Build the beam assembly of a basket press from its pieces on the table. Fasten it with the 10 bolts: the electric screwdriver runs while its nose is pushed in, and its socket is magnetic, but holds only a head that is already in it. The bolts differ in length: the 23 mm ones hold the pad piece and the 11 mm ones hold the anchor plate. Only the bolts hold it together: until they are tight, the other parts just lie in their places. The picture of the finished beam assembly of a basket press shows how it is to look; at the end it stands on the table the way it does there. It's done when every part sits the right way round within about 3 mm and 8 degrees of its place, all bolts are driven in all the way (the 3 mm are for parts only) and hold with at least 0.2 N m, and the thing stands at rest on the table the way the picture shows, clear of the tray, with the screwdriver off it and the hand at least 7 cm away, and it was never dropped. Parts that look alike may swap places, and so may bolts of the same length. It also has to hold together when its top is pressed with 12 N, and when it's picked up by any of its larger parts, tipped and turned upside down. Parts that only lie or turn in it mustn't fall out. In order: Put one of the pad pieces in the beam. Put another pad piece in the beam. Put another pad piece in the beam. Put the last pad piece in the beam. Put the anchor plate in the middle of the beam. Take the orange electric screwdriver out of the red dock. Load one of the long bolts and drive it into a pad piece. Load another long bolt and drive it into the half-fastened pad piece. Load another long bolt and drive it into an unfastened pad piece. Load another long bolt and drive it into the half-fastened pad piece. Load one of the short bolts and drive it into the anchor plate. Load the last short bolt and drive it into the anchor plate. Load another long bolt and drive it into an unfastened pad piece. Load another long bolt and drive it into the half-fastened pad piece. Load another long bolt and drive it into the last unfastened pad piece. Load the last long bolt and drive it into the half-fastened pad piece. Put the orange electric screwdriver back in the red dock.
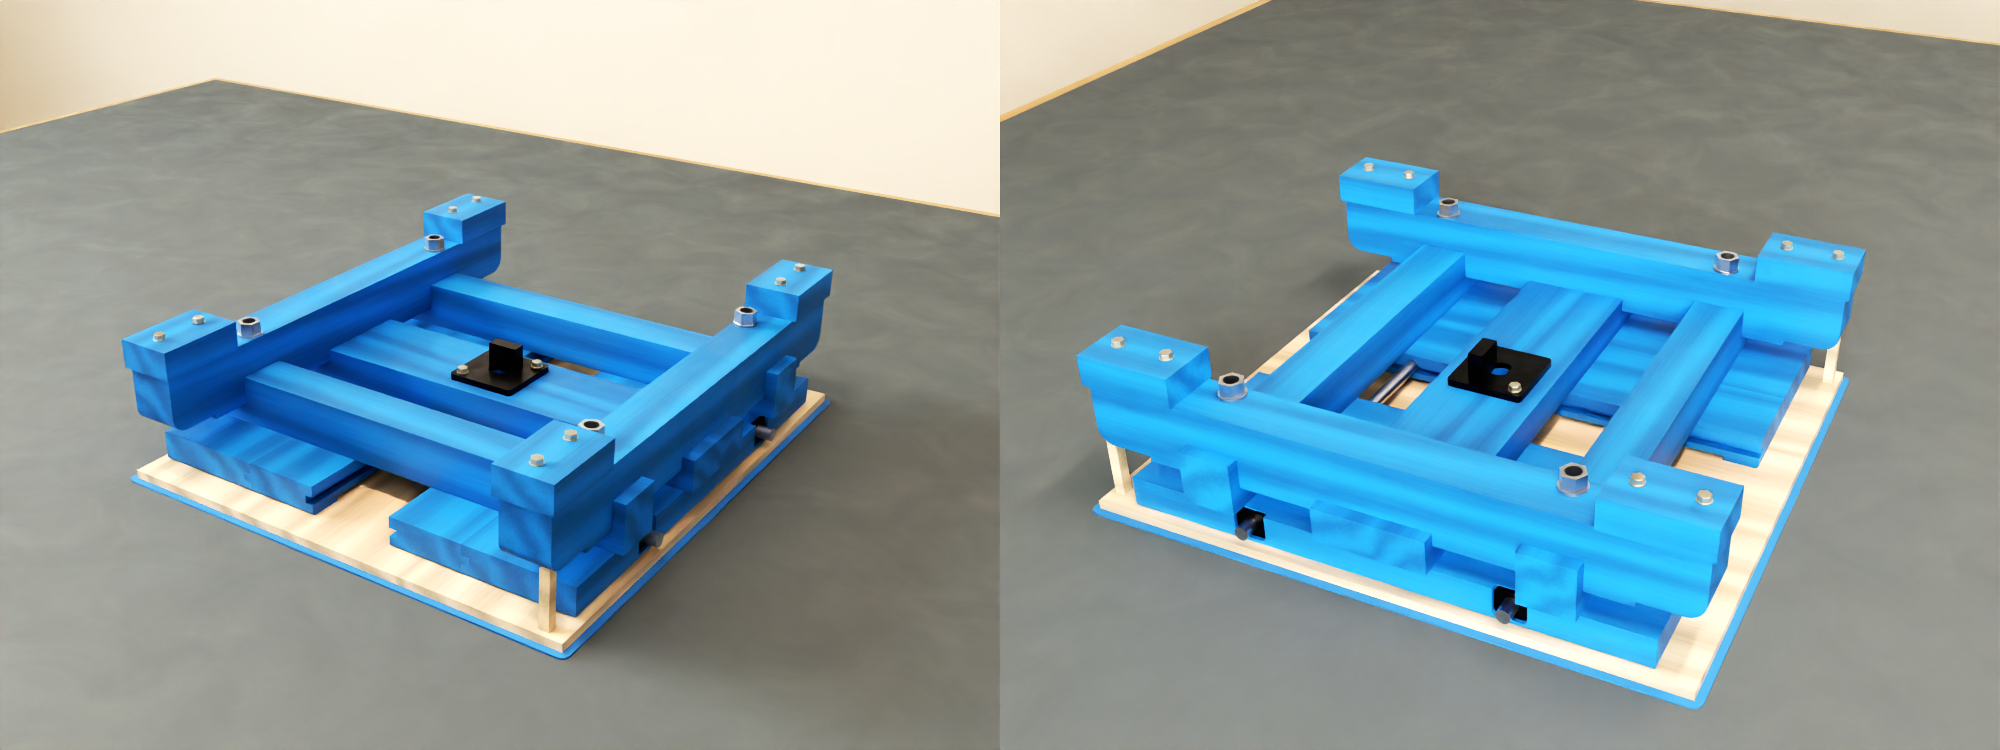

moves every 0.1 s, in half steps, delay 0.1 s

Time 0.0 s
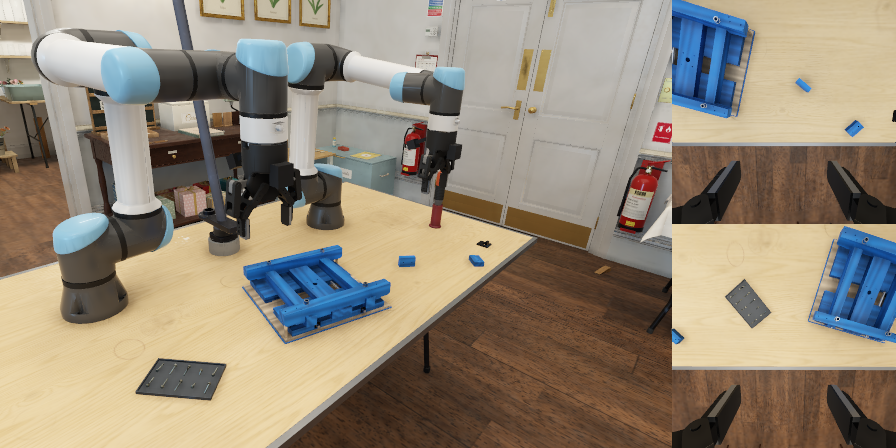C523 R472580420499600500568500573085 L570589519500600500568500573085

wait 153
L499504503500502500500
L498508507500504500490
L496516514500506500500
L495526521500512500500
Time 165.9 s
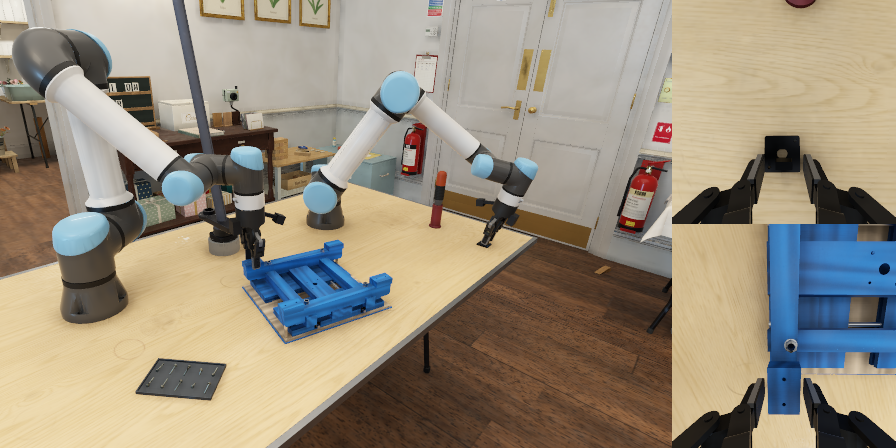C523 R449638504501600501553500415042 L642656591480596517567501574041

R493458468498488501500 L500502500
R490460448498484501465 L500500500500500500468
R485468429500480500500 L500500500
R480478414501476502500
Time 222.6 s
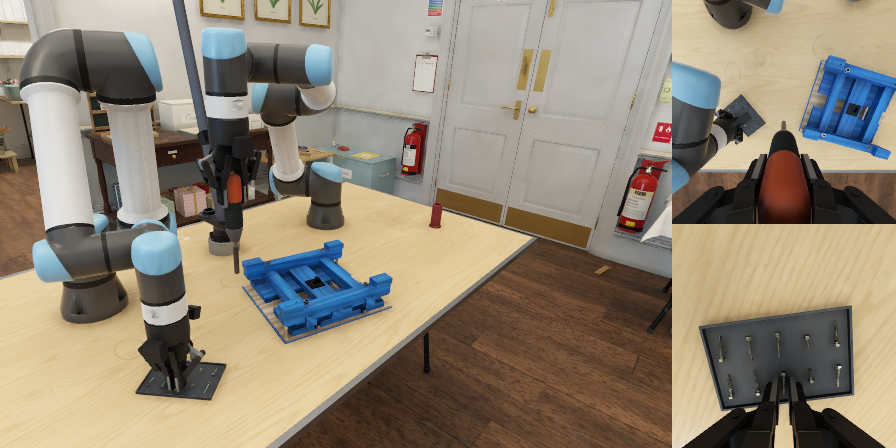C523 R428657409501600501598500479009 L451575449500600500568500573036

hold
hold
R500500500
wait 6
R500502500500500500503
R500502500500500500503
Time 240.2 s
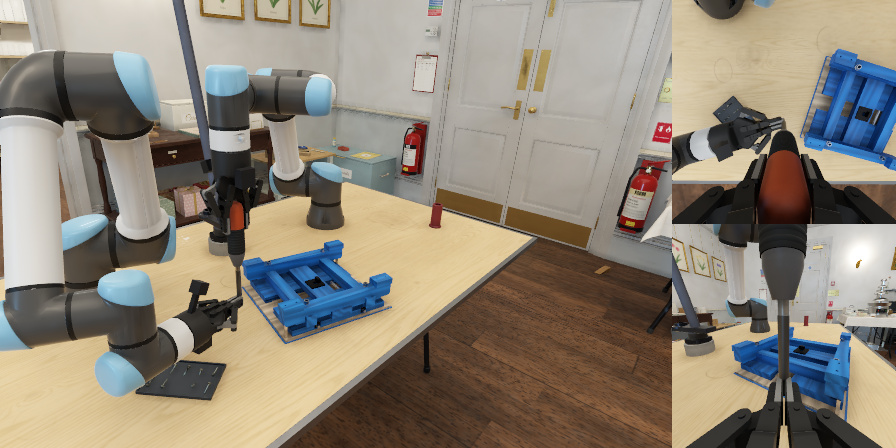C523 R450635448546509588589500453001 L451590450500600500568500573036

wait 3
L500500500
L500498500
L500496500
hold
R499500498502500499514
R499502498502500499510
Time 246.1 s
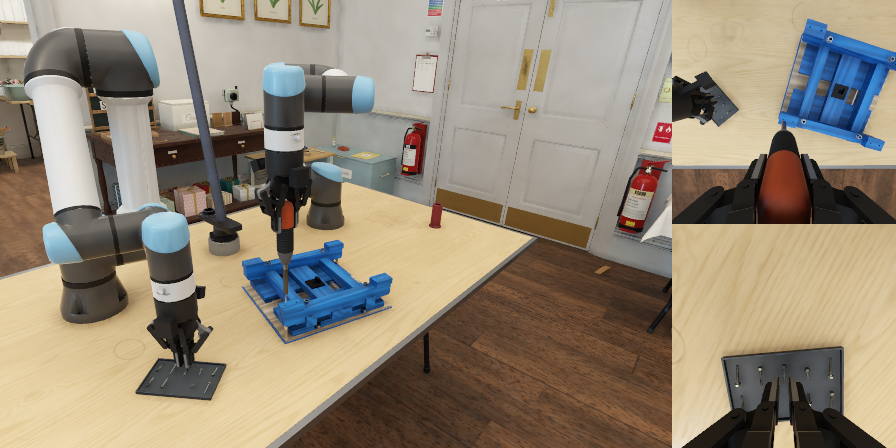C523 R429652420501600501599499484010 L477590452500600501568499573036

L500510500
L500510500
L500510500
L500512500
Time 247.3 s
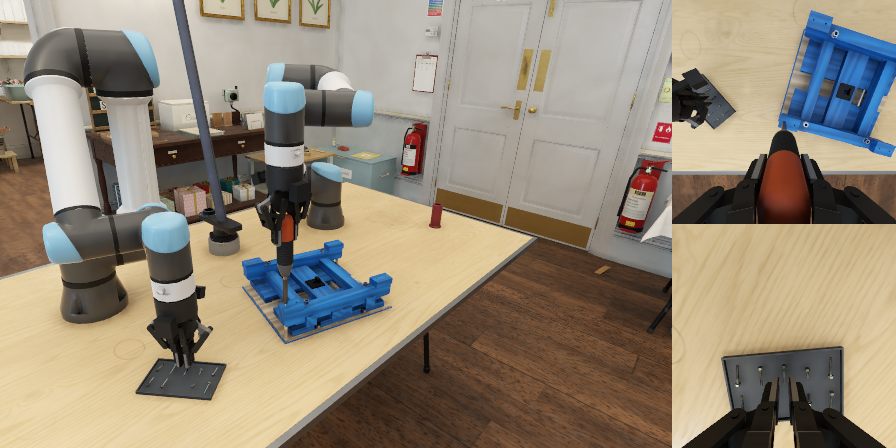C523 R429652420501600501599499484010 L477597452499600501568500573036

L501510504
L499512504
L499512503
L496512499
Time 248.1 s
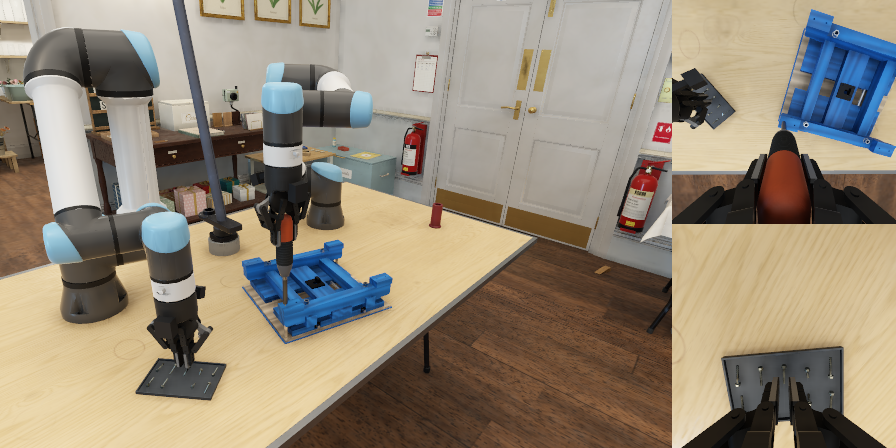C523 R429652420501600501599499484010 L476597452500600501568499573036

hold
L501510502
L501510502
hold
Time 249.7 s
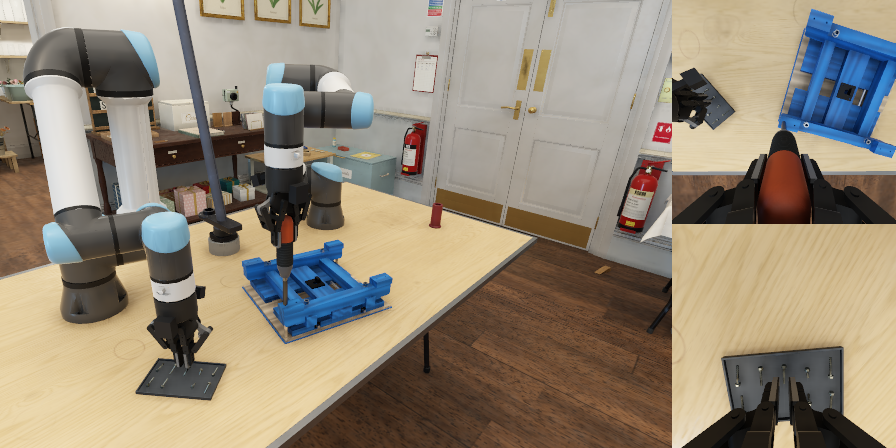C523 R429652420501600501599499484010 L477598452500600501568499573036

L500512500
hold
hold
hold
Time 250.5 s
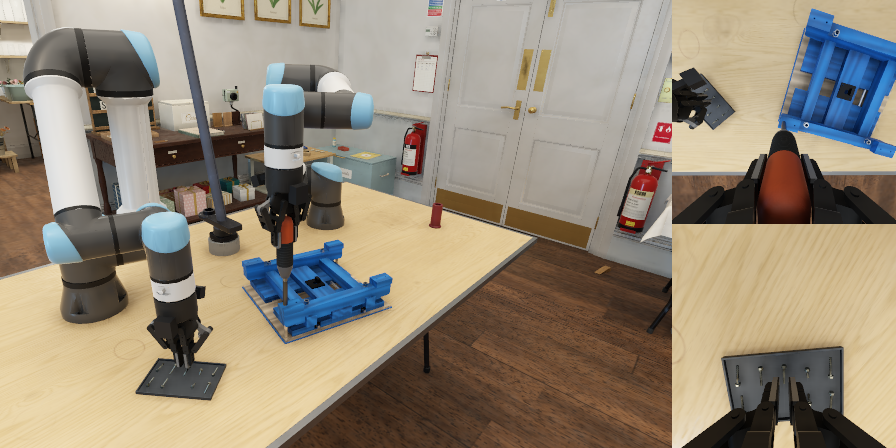C523 R429652420501600501599499484010 L477598452500600501568499573036

hold
hold
hold
hold
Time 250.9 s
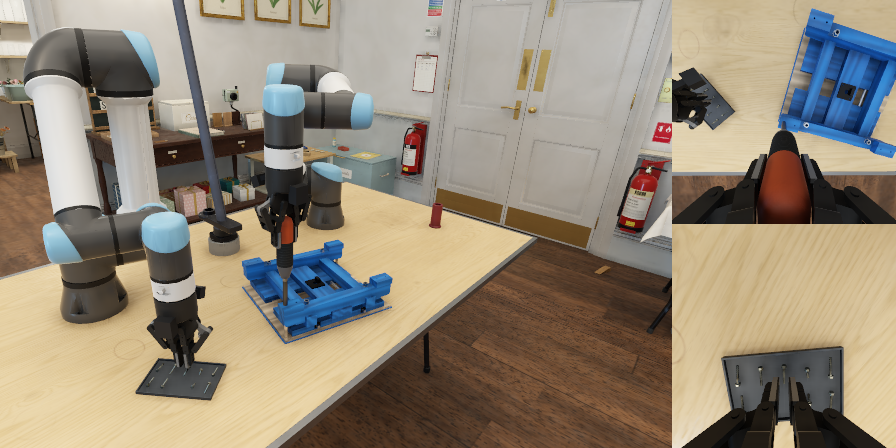C523 R429652420501600501599499484010 L477598452500600501568499573036

hold
hold
hold
L500512500
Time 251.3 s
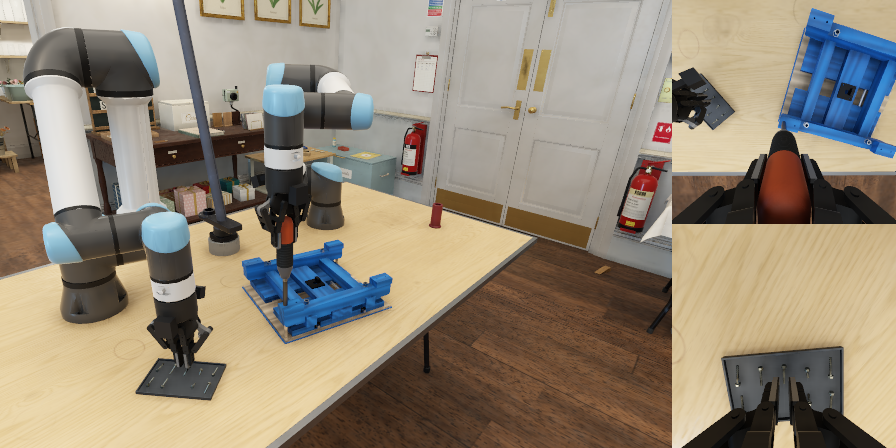C523 R429652420501600501599499484010 L477598452500600501568499573036

hold
hold
hold
hold
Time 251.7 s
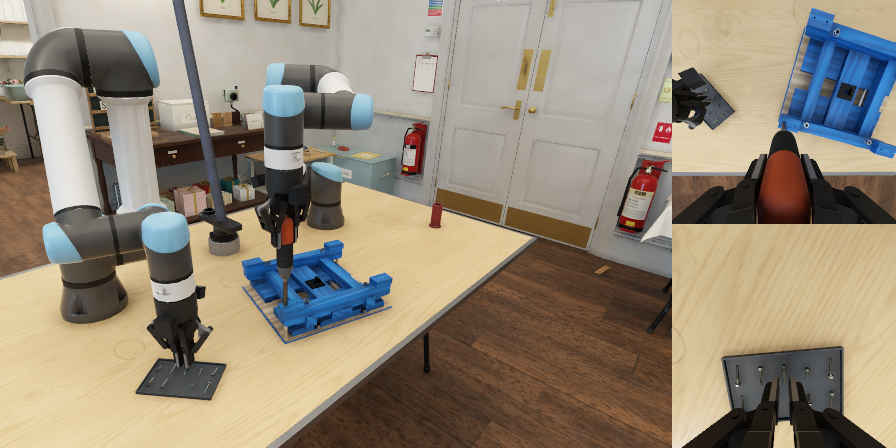C523 R429652420501600501599499484010 L477598452500600501568499573036

hold
hold
L500512500
hold
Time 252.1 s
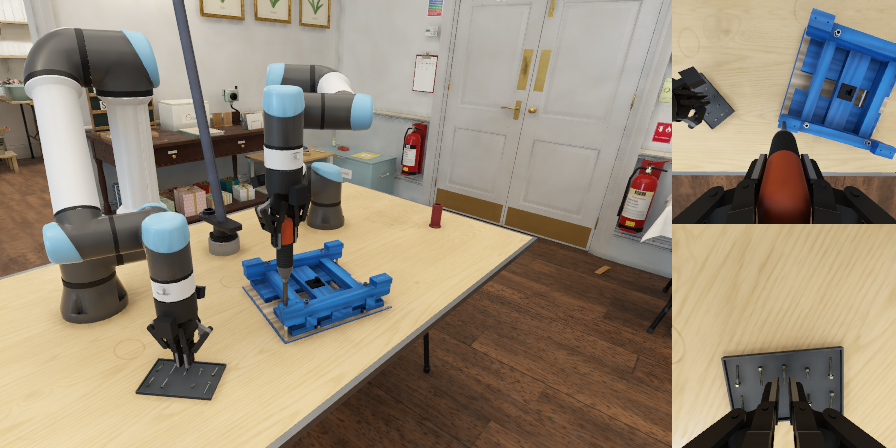C523 R429652420501600501599499484010 L477598452500600501567499574036

hold
hold
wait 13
R500508500
R500514500498502501500
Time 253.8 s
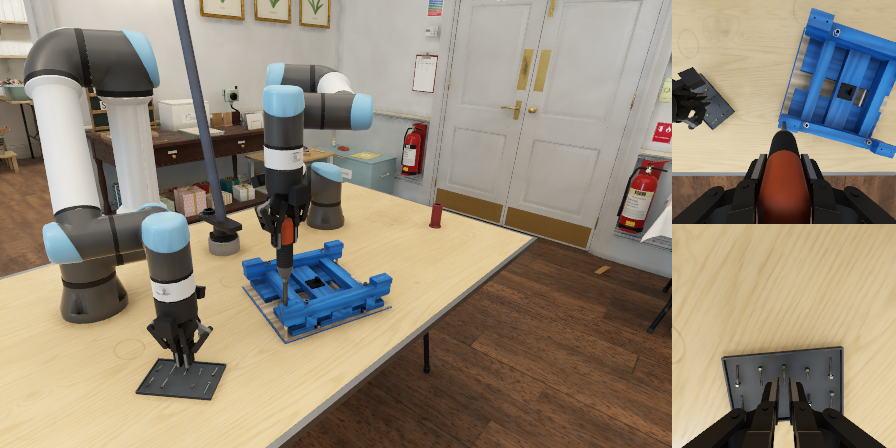C523 R429653420501600501599499484010 L477598452500600501568499573036

R500518500
R500516500501502502500
R499514498
R500510500
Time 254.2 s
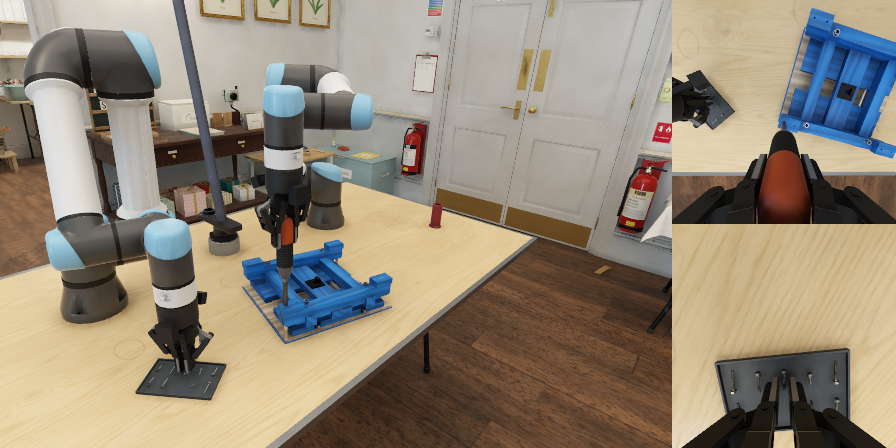C523 R429656420500600501598500482010 L477598452500600501568499573036

R500508500
hold
R500502500
hold
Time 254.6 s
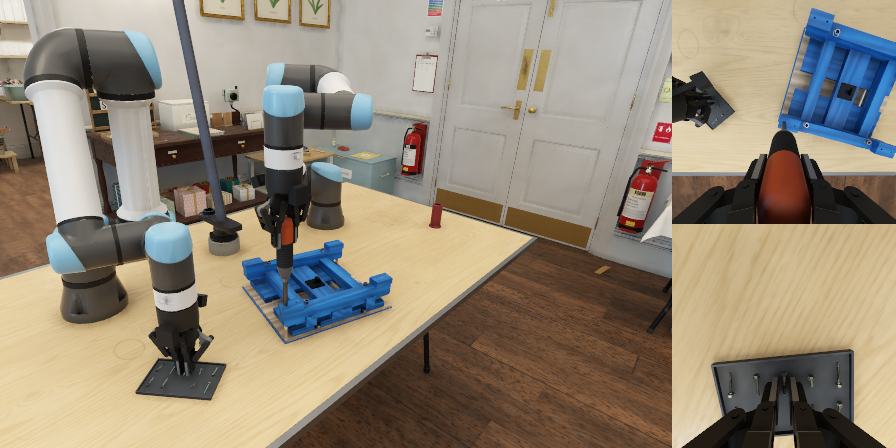C523 R429657420500600501598500482010 L477598452500600501568499573036

R500502500
R500502500500500500497
hold
hold
hold
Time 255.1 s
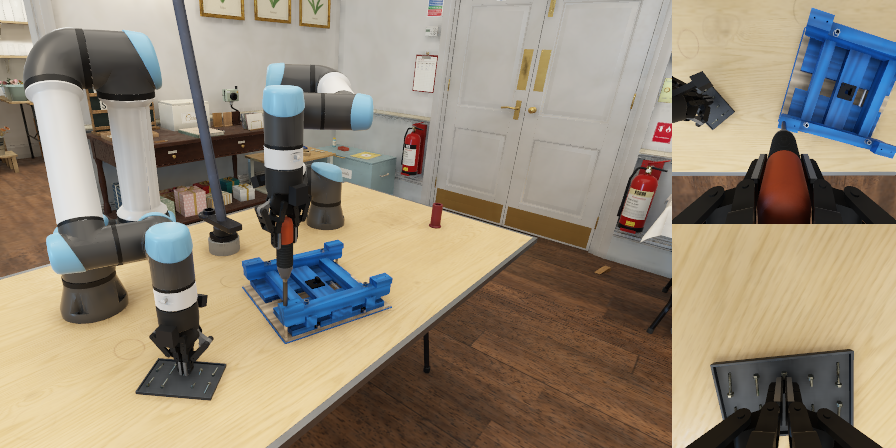C523 R429657420500600501598500482002 L477598452500600501568499573036

R500500500
hold
R500500500500500500505
hold
R500500500500500500504
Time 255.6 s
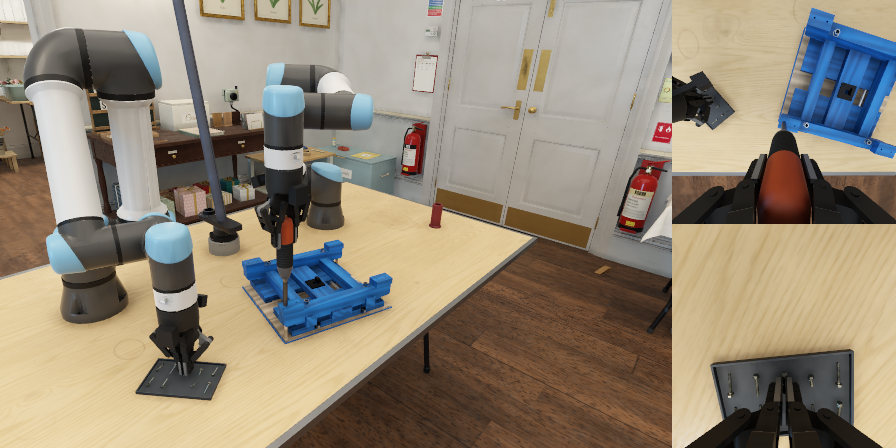C523 R429657420500600501598500482012 L477598452500600501568499573036

hold
hold
hold
hold
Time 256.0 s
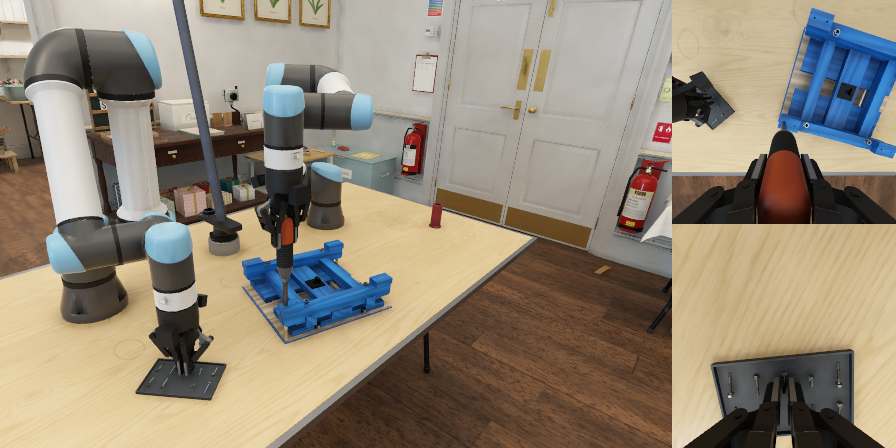C523 R429657420500600501598500482006 L477598452500600501568499573036

R500502500
hold
R500504500499500498500
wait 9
R501502502500500500495
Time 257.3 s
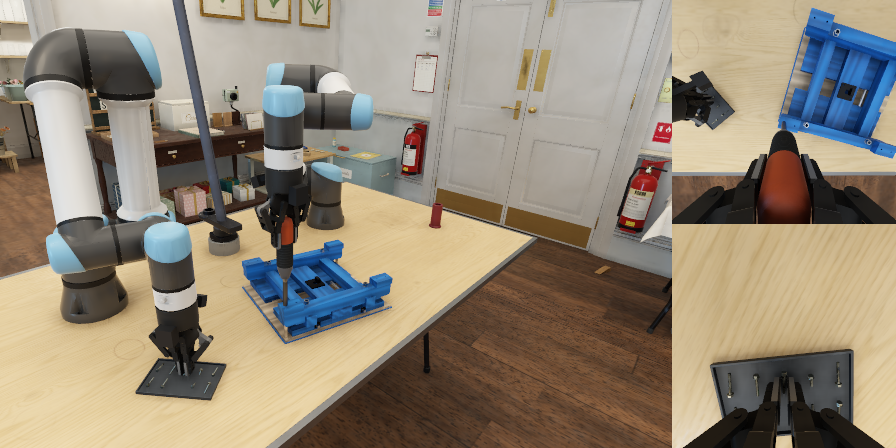C523 R429657420501600500598499482007 L477598452500600501568499573036

hold
R500504500500500500494
hold
hold
hold
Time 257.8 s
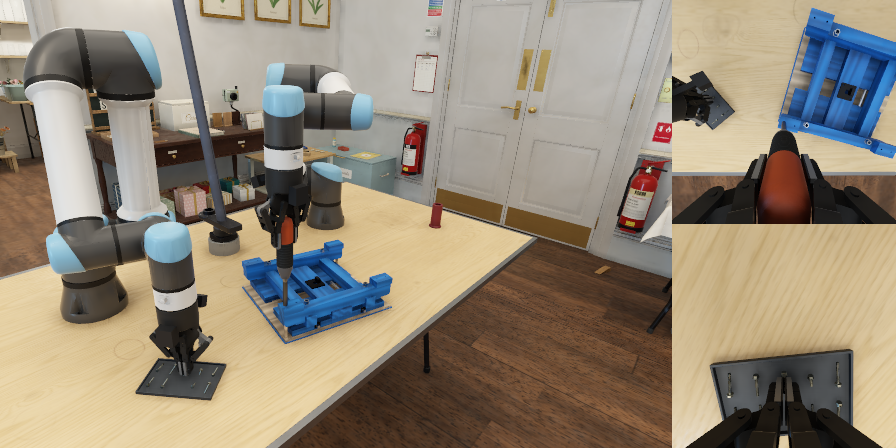C523 R429657420501600500598499482002 L477598452500600501568499573036

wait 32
R499500503 L500510500
R499494503502500499500 L500508500
R503484503506500498500 L500500500
R506472504513502495500 L498488501
R511468513527504493500 L494476500
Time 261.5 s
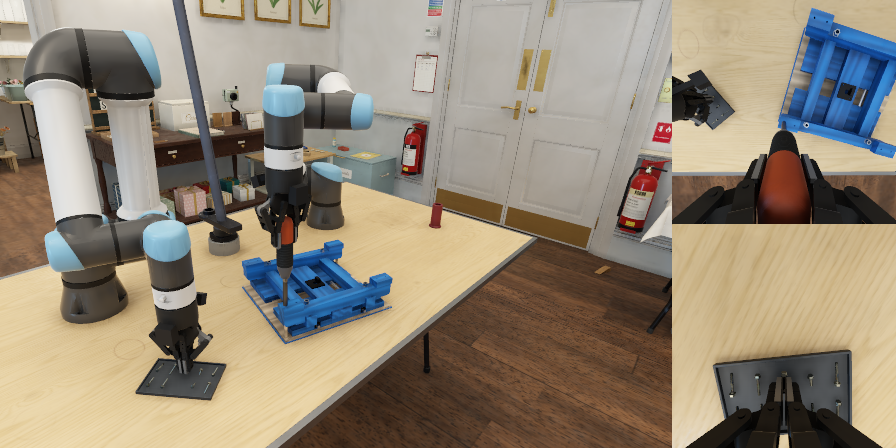C523 R429655421502600503598499482002 L477597452500600501568499573036

R516468522538506487500 L482460498
R523472530547508483500 L466446495
R528478537553510481500 L453446493
R531484540558510479500 L438452492
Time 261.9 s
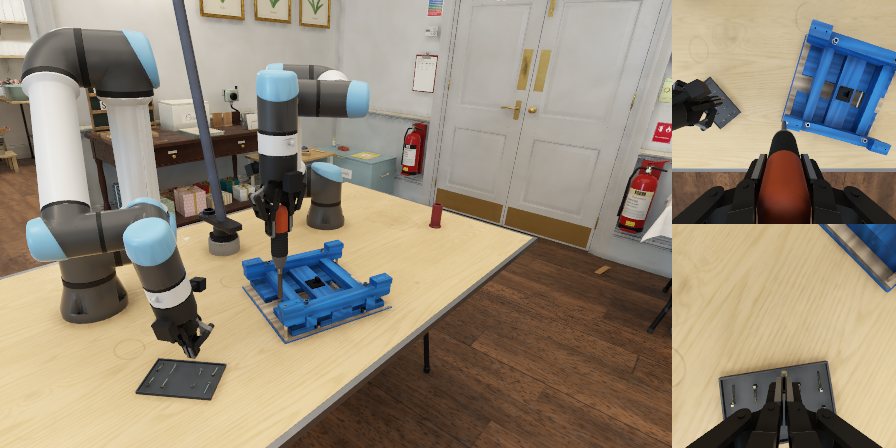C523 R433649426512594531597495476002 L471589451500600501568500573036

R534488543560510479500 L425460492
R534490543558510479500 L427478492
R534490543558510479500 L435498491
R533490539560510479500 L455514493
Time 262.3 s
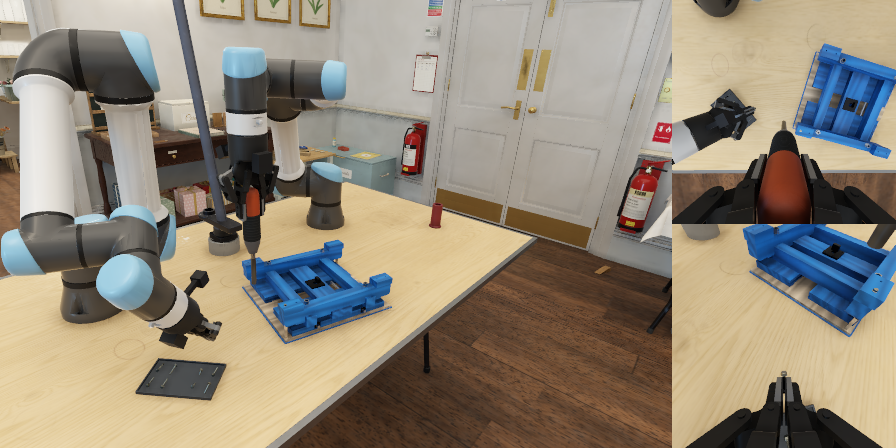C523 R441646436528571565594494466002 L456583450500600501568499573036

R533488539560510479500 L473520497
R530482538558510479500 L485520499
R527476533554510479500 L496512499
R522470526548508481500 L500504500
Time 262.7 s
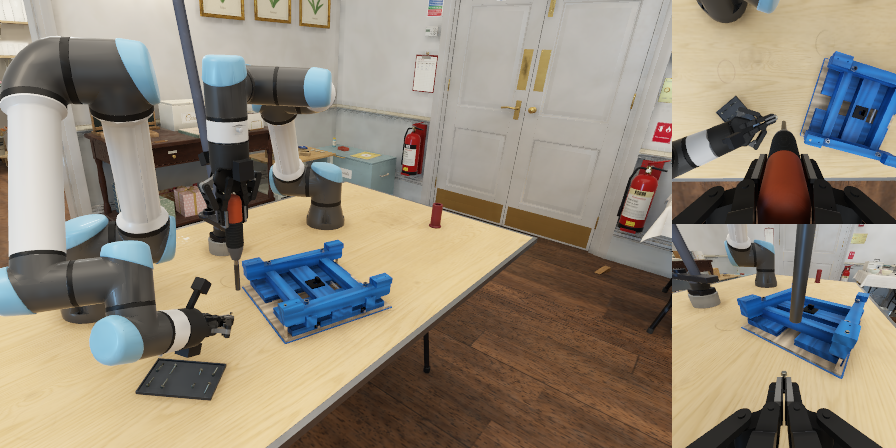C523 R447642444541534585591497458002 L451587449500600501568499573036

R514470516538506487500
R509474507526504491500
R505482502513502495500
R501490502506500498500
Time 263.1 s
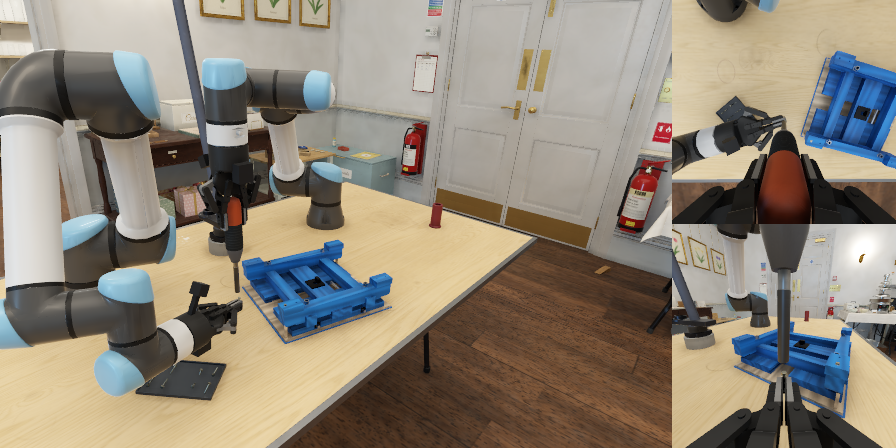C523 R450636447546510588589499453002 L451588449500600501568499573036

hold
R500500500502500499500
hold
hold
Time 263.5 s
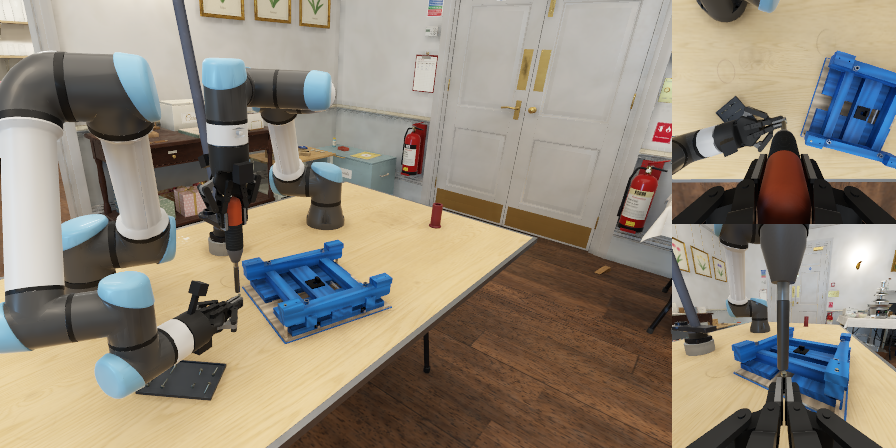C523 R450635447546508588589500454002 L451588449500600501568499573036

L500498500
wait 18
L503500501
L508502504
L508502506
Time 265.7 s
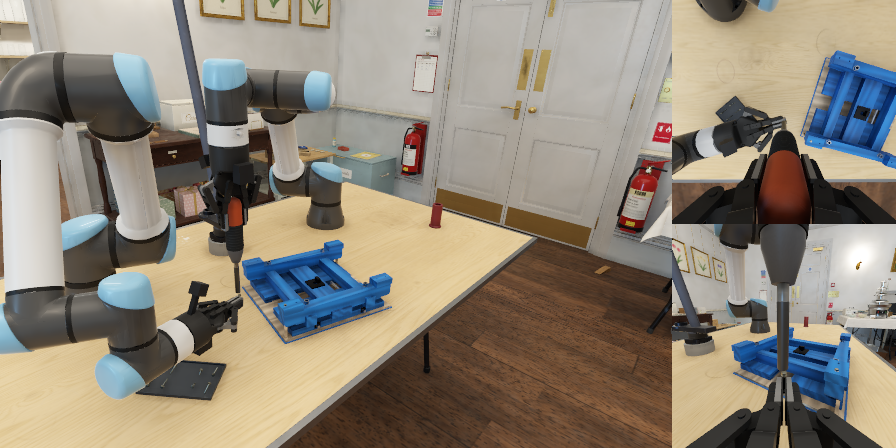C523 R450635447546508588589500454002 L451588449500600501568499573036

R500498500 L503502503
L500506500
L500510500
L500510500
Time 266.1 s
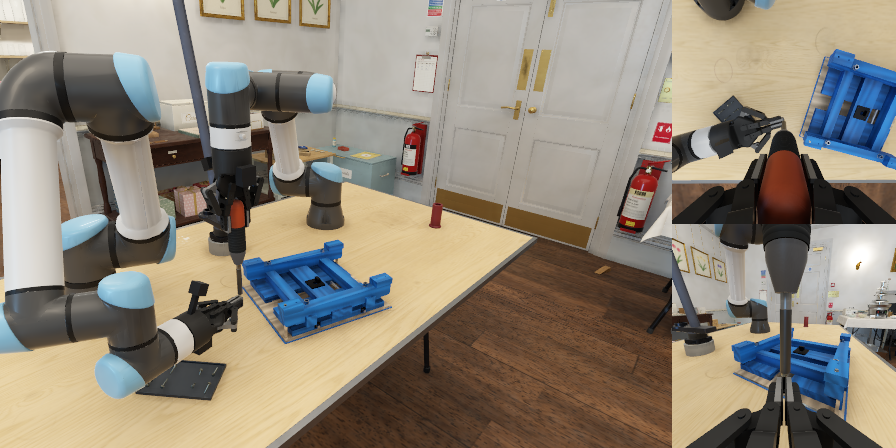C523 R450635447546508588589500454002 L452589450500600501568499573036

L500512500
L500514500
L500514500
L500514500
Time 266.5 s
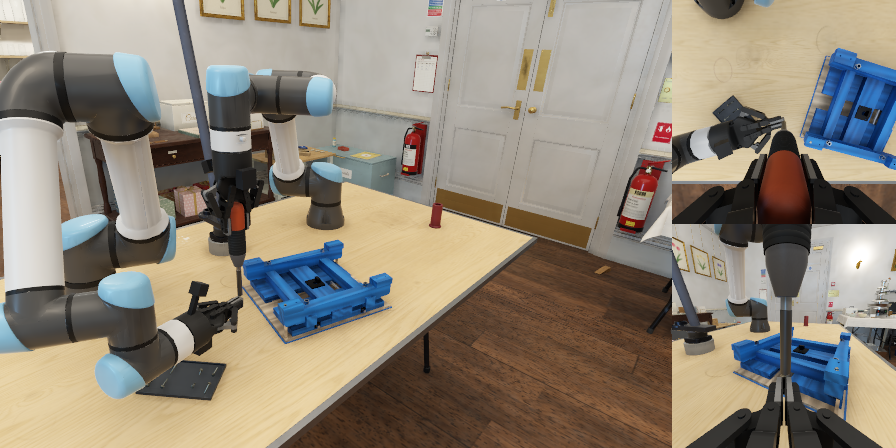C523 R450636447546509588589500454002 L452591449500600501568500573036

hold
L500506500
L500500500
L500498500
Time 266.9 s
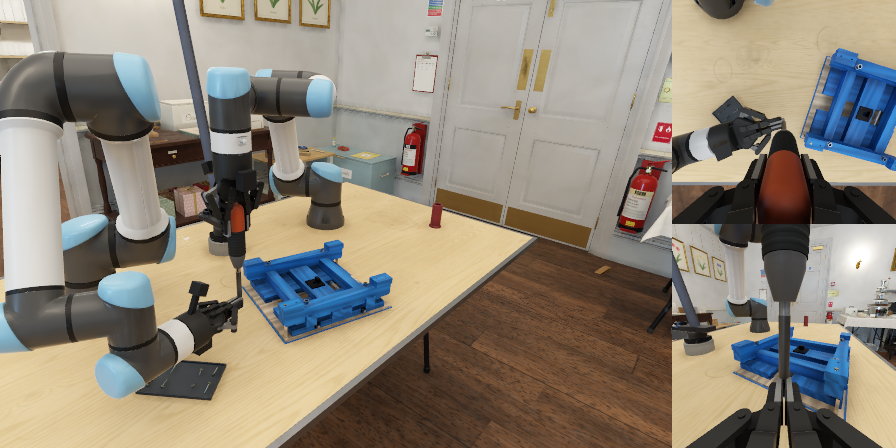C523 R450636447546508588588500453002 L452591449499600501568500573036

hold
hold
hold
hold
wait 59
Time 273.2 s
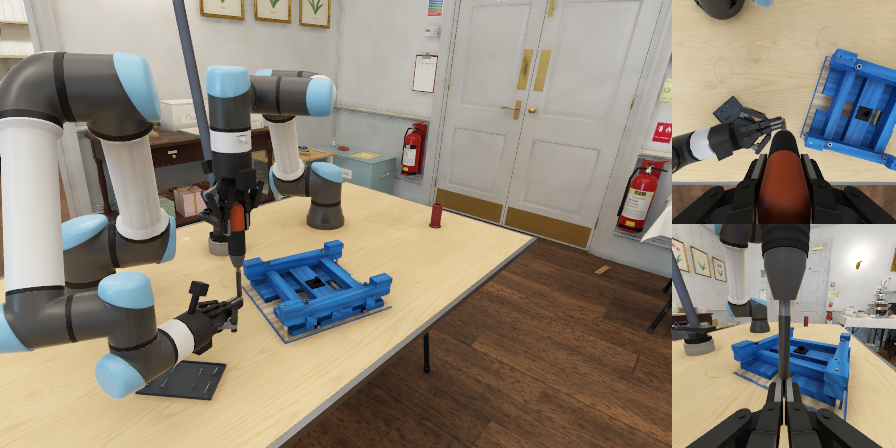C523 R450635447546508588589500453002 L452591449499600501568500573036

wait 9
L500498500
L500496500
hold
R499500498500500500514
R499502498500500500510
hold
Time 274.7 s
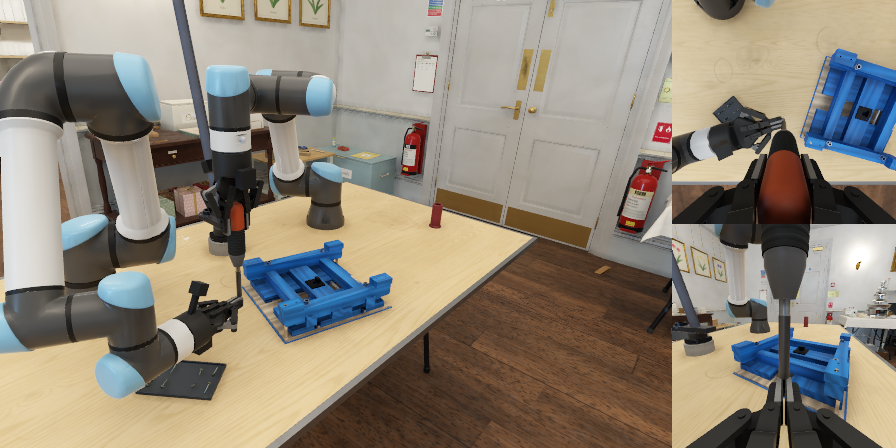C523 R450635447546508588589500453002 L452591449499600501568500573036

R500500500
hold
hold
hold
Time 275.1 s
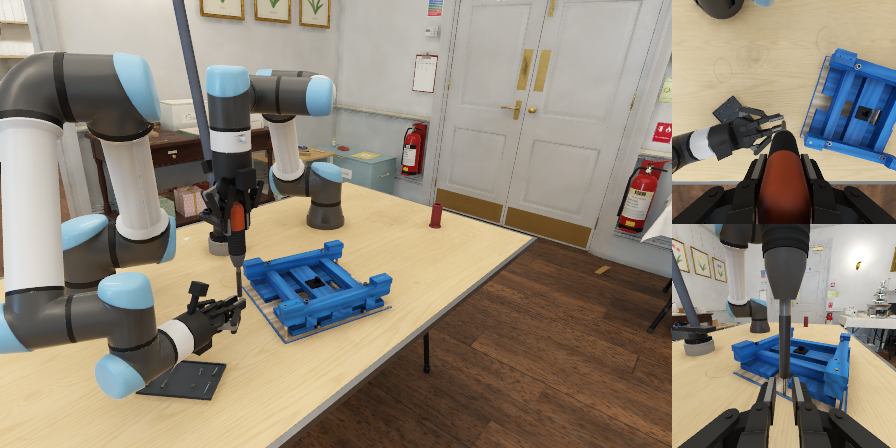C523 R450635447546508588589500453016 L452591449500600501568499573036

hold
R499500498 L500496500
R496500495 L500492500
R492498488496500501500 L502486499
R486498477489498504500 L504474501
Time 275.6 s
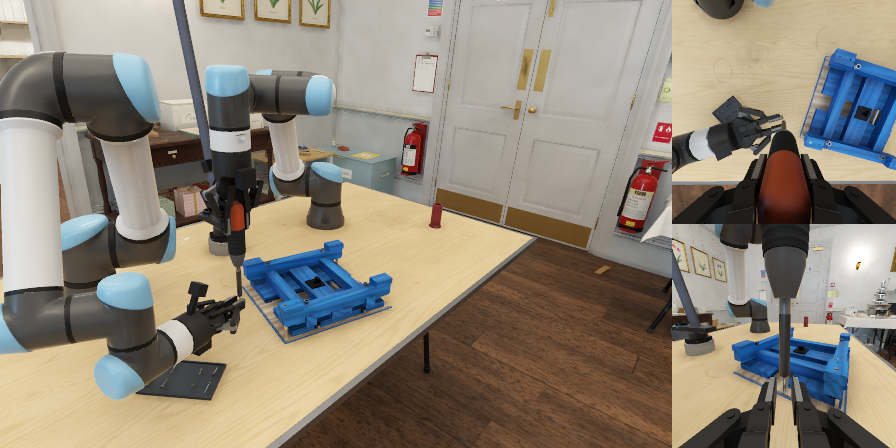C523 R450635447546508588588500453016 L452590449500600501568499573036

R480500469477496508500 L511464502
R474502463466494512500 L527456505
R467504461455492516494 L548458509
R464506464447490519500 L569468516
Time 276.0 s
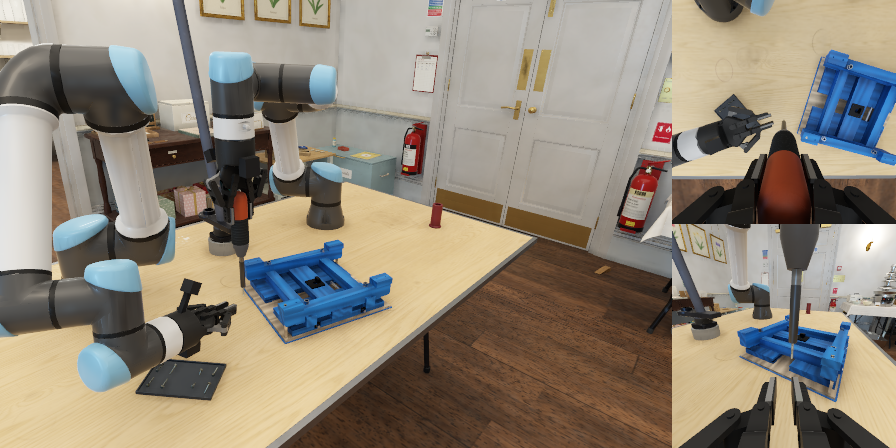C523 R445636439542528586590497457016 L456582450500600501568500573036

R460508465443490520500 L588482520
R458512464442490521500 L591500519
R456514467442490521500 L582516516
R459516468440490521500 L562528514
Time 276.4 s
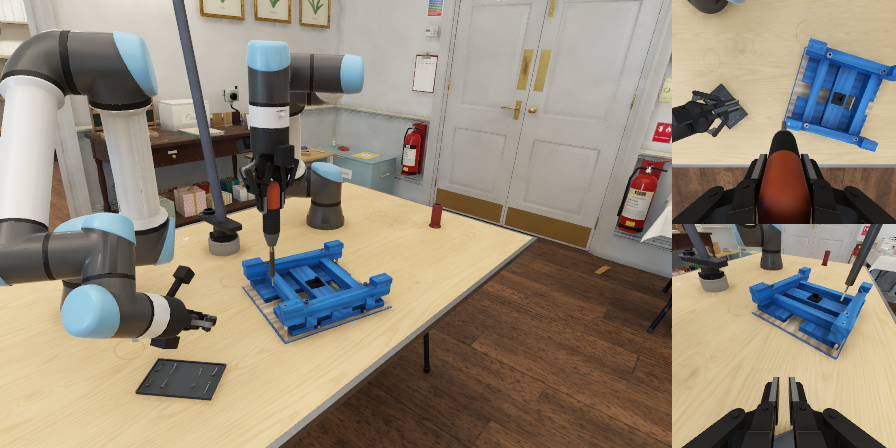C523 R436638431530565569594493465010 L474581454499600501568500573036

R459520468440490521500 L544534510
R458524470440490523500 L523532505
R460528472440490523500 L511526502
R469532477443490520500 L503516501
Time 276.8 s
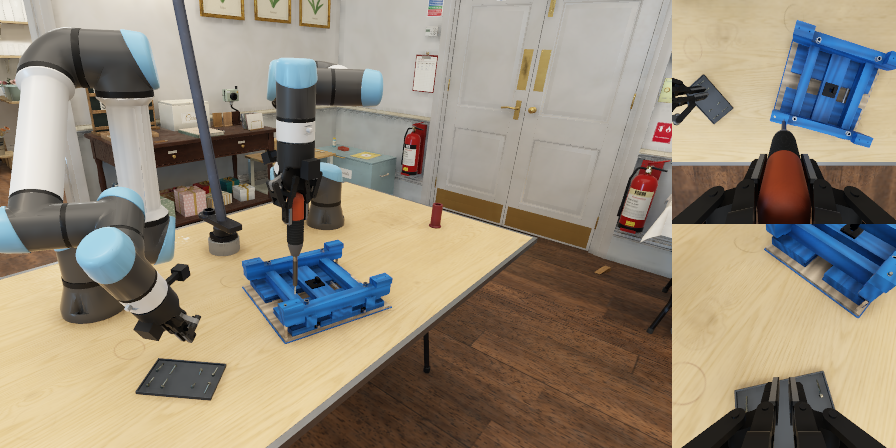C523 R427643424514592536597495475010 L482588456500600501568500573036

R475534483451492517500 L500506500
R483534489460494514500
R489530493472496510500
R496520499485496505500
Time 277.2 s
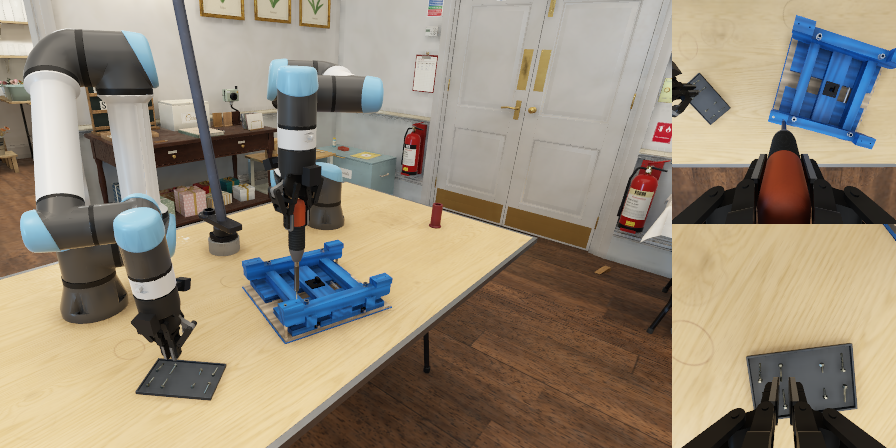C523 R422650420502600506598499481010 L483590456500600501568499573036

R498512501
R501506502498500501500
hold
hold
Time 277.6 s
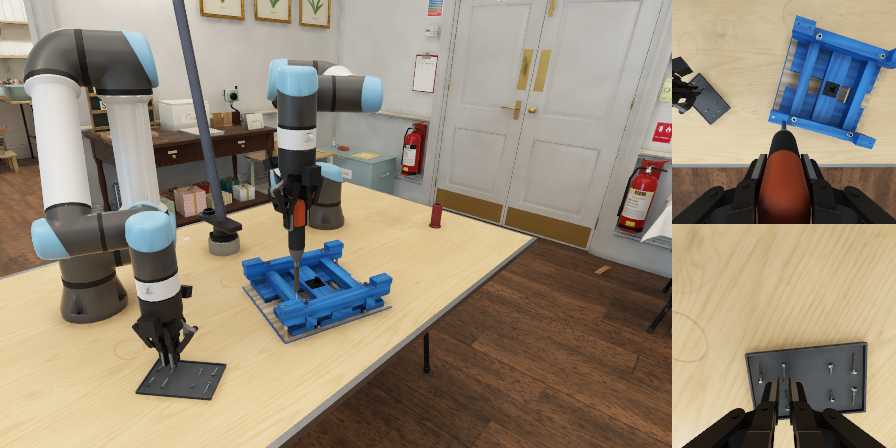C523 R422652420501600501598500482010 L483590456500600501568499573036

L500498500498502501500
hold
L500496500500500500500
hold
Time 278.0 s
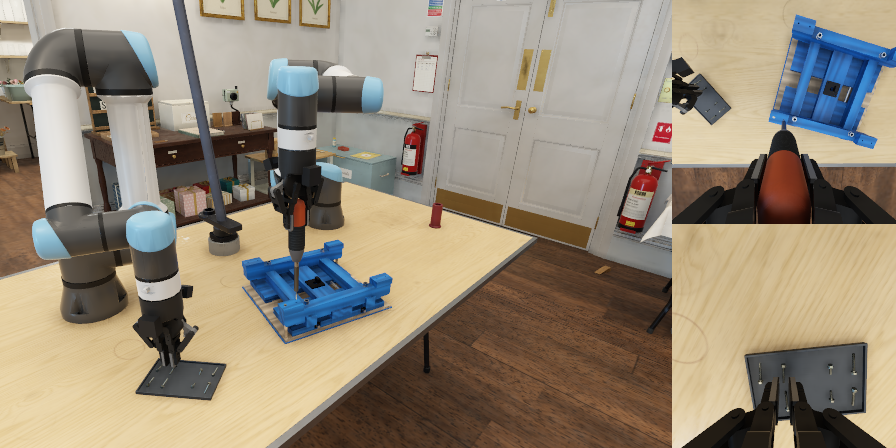C523 R422652420501600501598500482010 L483590456499600500568500573036

hold
hold
hold
hold
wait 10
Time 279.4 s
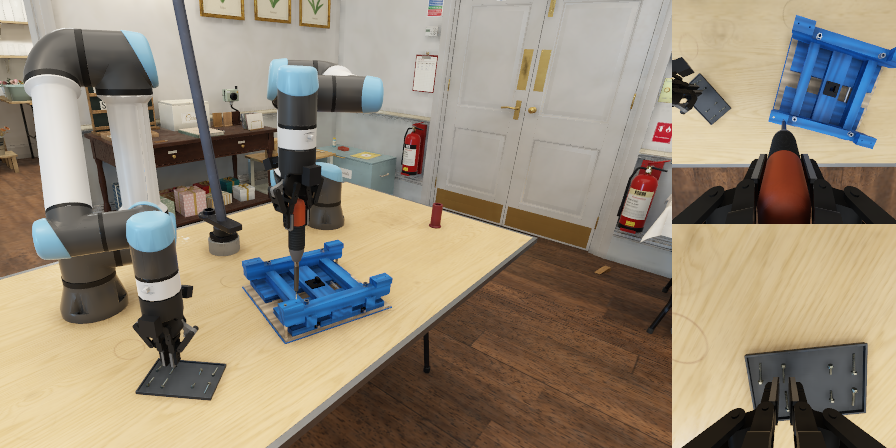C523 R422652420501600501598500482010 L483590456500600501568500573036

hold
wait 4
L499500498
L499504498
L499508498
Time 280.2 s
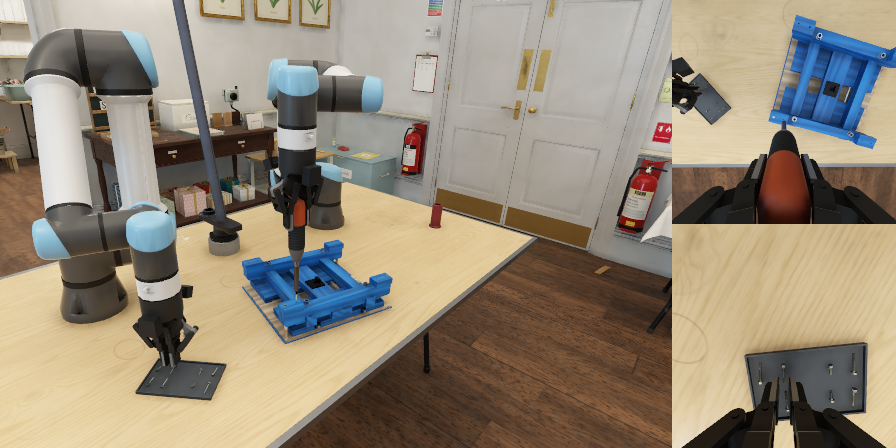C523 R422652420501600501598500482010 L483590456500600501568500573036

L499508498
L500510500
L500512500
L500518500
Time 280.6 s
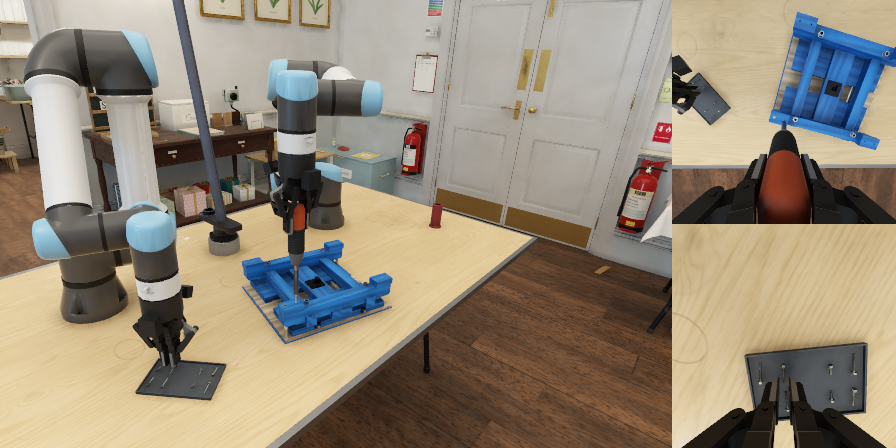C523 R422652420501600501598500482010 L483592456500600500568500573036

L500520500
hold
L500512500
L500500500
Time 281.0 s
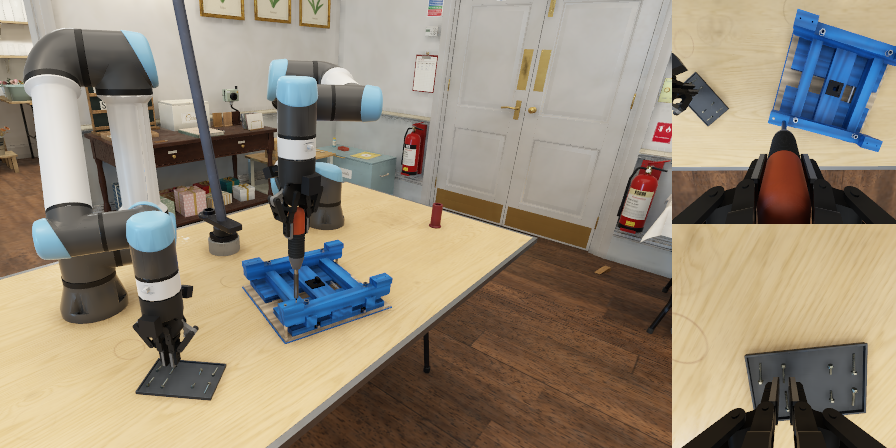C523 R422652420501600501598500482010 L483595456500600501568500573036

L502506499
L502510499
L503512501
L501512502
